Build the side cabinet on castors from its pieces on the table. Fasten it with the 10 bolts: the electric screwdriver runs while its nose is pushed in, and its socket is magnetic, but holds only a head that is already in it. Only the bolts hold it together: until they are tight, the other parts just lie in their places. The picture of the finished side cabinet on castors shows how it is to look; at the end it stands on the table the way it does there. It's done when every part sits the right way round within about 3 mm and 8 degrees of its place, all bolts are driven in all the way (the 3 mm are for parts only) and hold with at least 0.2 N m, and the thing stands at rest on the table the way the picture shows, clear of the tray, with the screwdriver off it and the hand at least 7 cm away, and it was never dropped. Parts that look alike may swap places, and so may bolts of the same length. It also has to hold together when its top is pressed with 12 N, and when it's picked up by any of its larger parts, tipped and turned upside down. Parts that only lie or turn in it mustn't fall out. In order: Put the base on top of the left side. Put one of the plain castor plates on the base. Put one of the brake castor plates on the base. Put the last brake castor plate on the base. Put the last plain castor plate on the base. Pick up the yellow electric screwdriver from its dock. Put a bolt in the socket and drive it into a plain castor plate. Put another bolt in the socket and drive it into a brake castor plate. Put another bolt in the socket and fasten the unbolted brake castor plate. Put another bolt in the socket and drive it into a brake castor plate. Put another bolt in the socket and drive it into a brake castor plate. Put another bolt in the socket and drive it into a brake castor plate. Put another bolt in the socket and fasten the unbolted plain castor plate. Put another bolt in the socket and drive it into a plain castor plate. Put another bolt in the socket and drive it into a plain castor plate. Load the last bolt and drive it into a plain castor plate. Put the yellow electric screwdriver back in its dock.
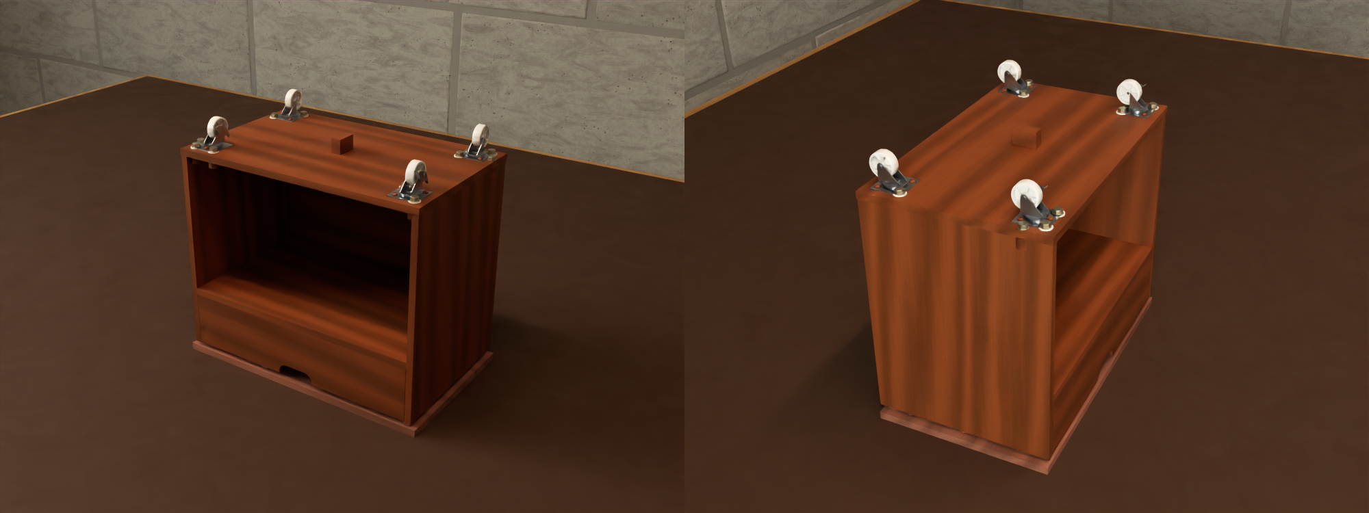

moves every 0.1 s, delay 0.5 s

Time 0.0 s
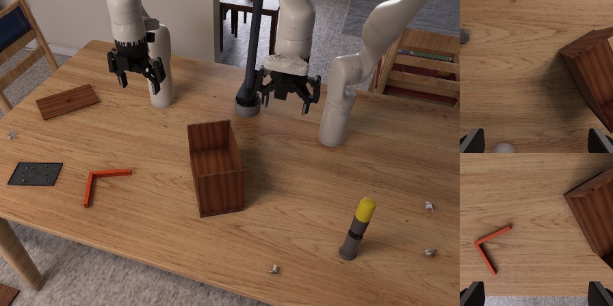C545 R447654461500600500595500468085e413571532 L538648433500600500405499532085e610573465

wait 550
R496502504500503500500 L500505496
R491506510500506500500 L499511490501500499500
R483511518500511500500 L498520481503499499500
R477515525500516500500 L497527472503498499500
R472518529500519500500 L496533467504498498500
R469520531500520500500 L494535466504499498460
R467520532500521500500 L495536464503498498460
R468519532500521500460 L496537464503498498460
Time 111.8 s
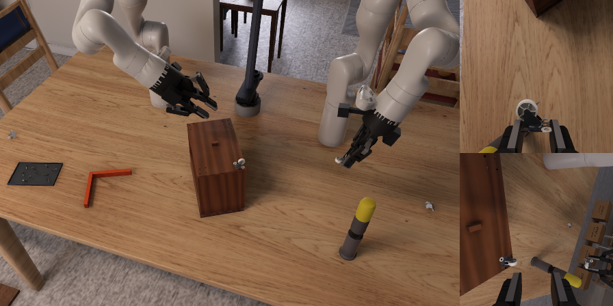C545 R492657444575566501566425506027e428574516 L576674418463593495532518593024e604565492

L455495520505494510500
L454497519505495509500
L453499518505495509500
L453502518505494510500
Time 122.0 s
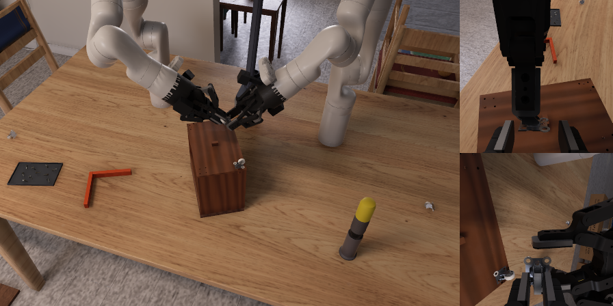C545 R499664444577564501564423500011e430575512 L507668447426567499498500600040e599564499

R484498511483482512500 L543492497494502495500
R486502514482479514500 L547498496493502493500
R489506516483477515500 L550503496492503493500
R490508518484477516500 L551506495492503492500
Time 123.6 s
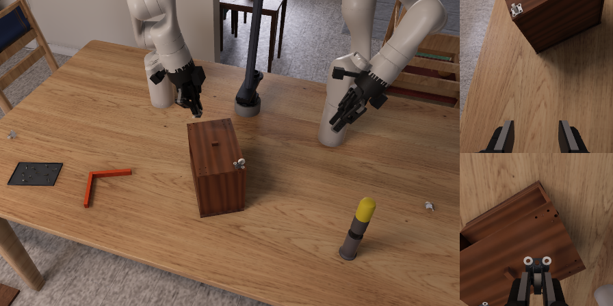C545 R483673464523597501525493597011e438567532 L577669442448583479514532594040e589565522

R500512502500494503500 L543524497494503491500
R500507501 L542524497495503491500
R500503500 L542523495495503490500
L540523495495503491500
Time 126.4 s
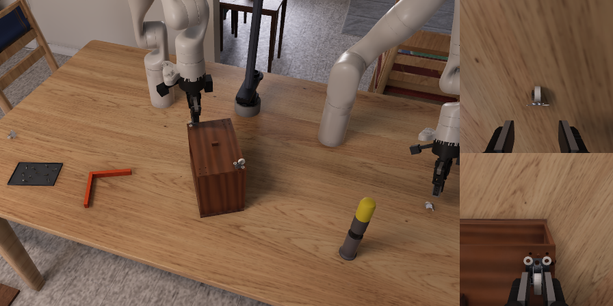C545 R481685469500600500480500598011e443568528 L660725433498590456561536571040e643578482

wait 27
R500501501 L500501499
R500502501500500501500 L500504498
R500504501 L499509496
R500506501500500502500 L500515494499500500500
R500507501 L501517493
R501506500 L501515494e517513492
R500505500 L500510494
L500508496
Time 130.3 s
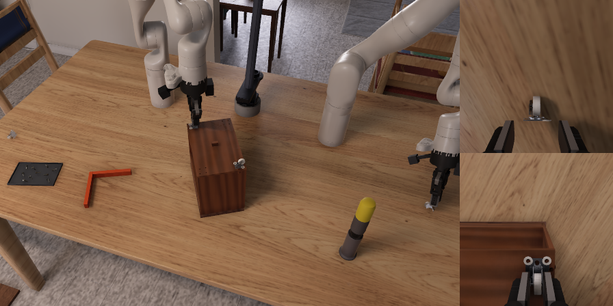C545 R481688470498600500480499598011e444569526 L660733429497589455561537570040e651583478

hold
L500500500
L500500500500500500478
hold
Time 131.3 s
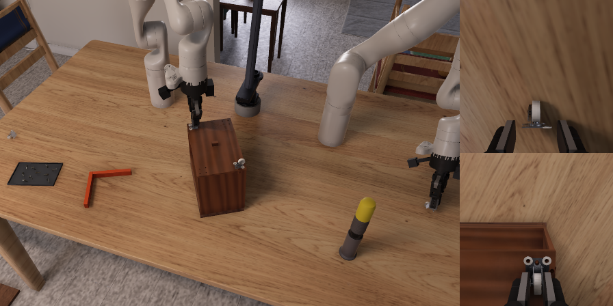C545 R480688470497600500480499598011e444569526 L660734429497589455561537570028e653585476

hold
hold
hold
hold
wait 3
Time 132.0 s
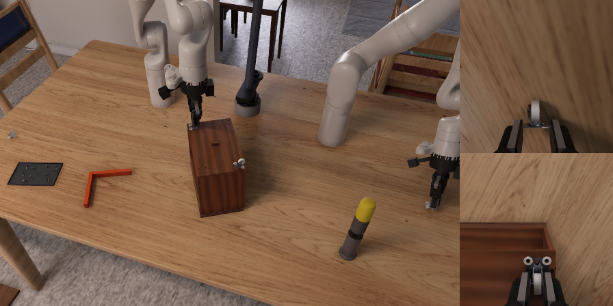C545 R480688470497600500480499598011e444569526 L660734429497589455561537570024e653585476

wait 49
R500501500500500500515
R500501500500500500511
hold
hold
hold
R500497500 L500498500
R499494501 L500494499
R499486500500501499500 L500489500
R500479499499502498504 L499486501
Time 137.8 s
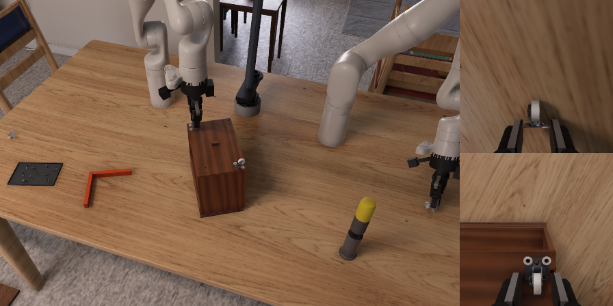C545 R481689470497600500480499598024e444569526 L660734429497589455561537570024e653585476

R503470495498506495500 L497486501501500502500
R506465491497511491500 L494489500501500503500e490492508
R510461485496516487500 L493490500501500503500
R514460482496518483500 L493491501502500504500
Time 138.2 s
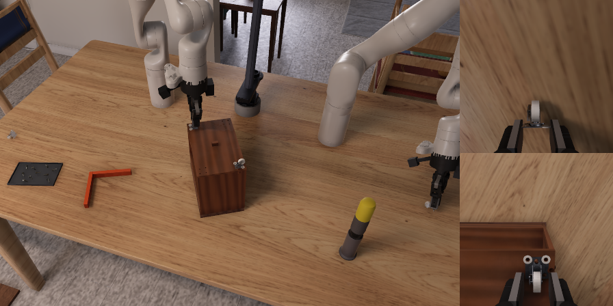C545 R480687470497600500480500598022e444569527 L660733428497589455561537570024e652585477

R517462478497519481500 L491491501502500504500
R520465475498520481500 L489492501502501504500
R522472473499519481500 L486491501503501505500
R523479471500517481500 L484490502503500506500
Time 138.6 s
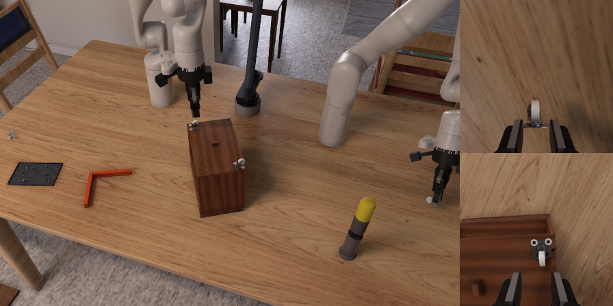C545 R482675468505600497489504599026e441567534 L658728428495590456560538570024e648580481

R518488476500513485500 L478487503504500507500
R513495485500508490500 L472485504505501509500
R507498492500504494500 L467483504505501511500
Re496501497 L462483504506501512500
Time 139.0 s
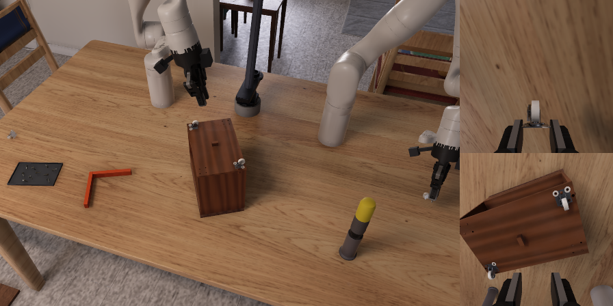C545 R489659459528595488519507598026e439565541 L655724429490590458559540571024e641577480

L457483504507501513500
L455482505508501513500
L453482506509502514500
L451482506509502514500
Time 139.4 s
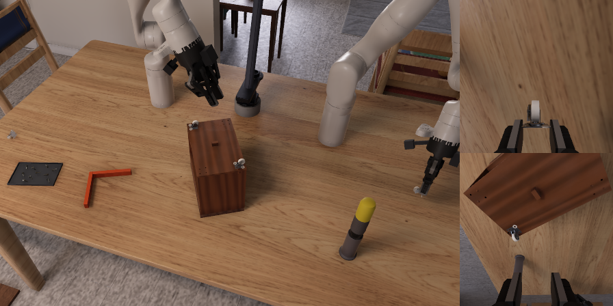C545 R497652450544588481539501592026e438566539 L645718430481591462554542573024e633574479

L450483506509501514500
L451483505509501514500
L452482505509502514500
L453482505509502514500
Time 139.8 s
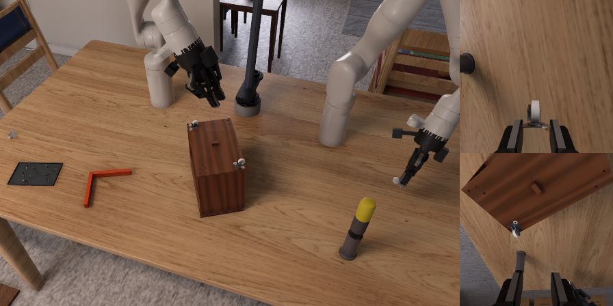C545 R498653449546587480540499592026e437566538 L628710432464589471547544577024e624571479

L453482506510502514500
L452482506510502514500
L451483506510502513500
L451484505510502513500
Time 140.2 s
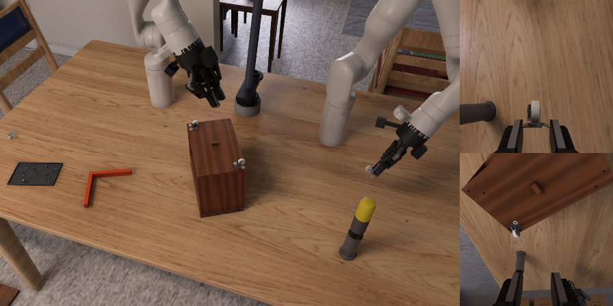C545 R498653449546587480540499592026e437566538 L607703434447583483539542582024e619570478

L452483504511502513500
L453483504511502512500
L453484505511503512500e500507482
L453484506510503512500
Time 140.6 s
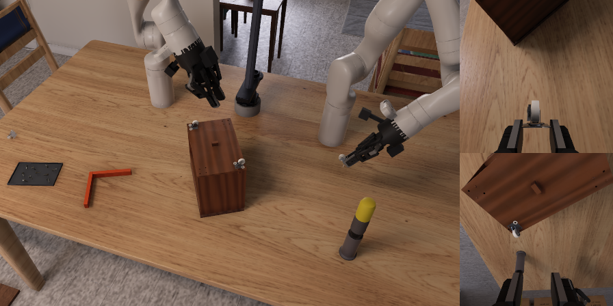C545 R498653449546587480540500592026e437566538 L586695437431572496534537586024e617570475

L453484506511503512500
L453484506511503511500
L453484506511503511500
L452484507511503511500
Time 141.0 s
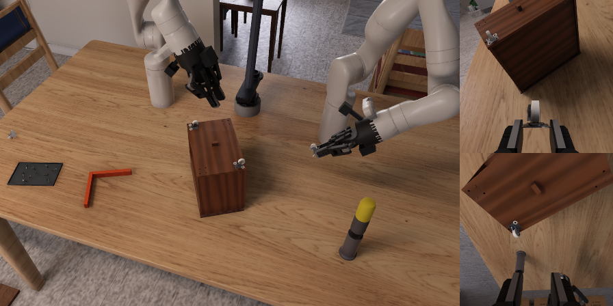C545 R498653449546587480540500592026e437566538 L565687438419558509531528591024e615573468

L452484507511503511500
L453484506511504511500
L455484505511504510500
L458486504511504509500
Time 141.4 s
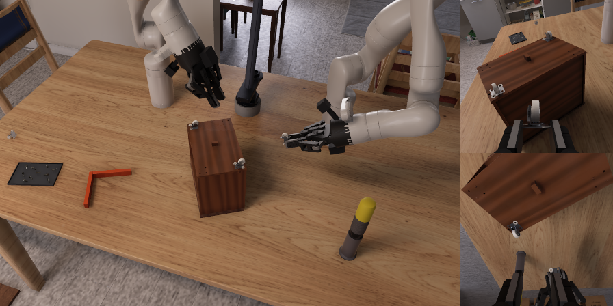C545 R498653449546587480540500592026e437566538 L544680441412541522532518593024e614577458

L467489504508503508500
L477493502505502506500
L488497500503500503500
L496499499
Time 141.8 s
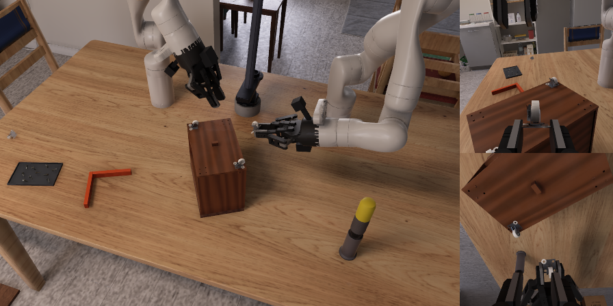C545 R498653449546587480540500592026e437566538 L524673444408522533536508593024e609583446

hold
hold
hold
L500500500
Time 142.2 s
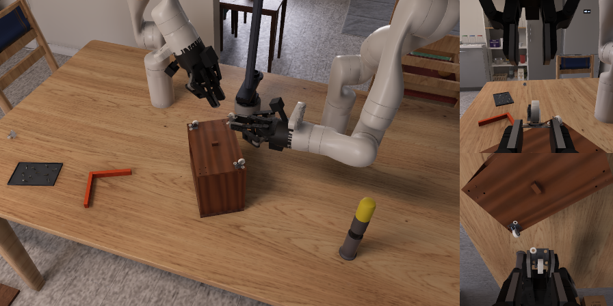C545 R498653449546587480540500592026e437566538 L509668445409508540540501591024e603590437

hold
hold
hold
hold
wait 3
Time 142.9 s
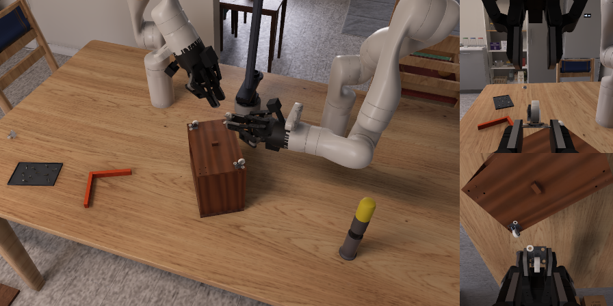C545 R498653449546587480540500592026e437566538 L508668445408506540540500592024e603591436

hold
R502502499
R504506498
R506511498499500499500
R508513496
R509513496499500499500
R509512497
R507510497
R505506498
R502503499
